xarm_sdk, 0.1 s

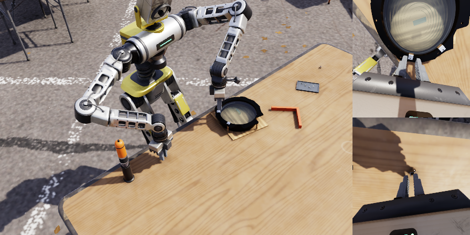R 352 -315 27, 0 1 -100, -14 99 1, 13. L 388 49 93, 2 1 -100, 62 -79 1, 22. Base. Camera 1128 -946 1188, -53 50 -68, 74 67 -8
right.set_servo_cartesian([352.3, -315.5, 26.7, 179.6, 0.0, -171.9])
right.set_gripper_position(101)
left.set_servo_cartesian([388.4, 49.1, 92.6, 179.6, -1.2, 38.0])
left.set_gripper_position(173)
base.move(0.0, 0.0, 0.0)

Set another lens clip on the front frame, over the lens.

right.set_servo_cartesian([352.4, -315.8, 18.8, 179.7, 0.1, -171.9])
left.set_servo_cartesian([388.3, 49.2, 92.6, 179.6, -1.2, 38.0])
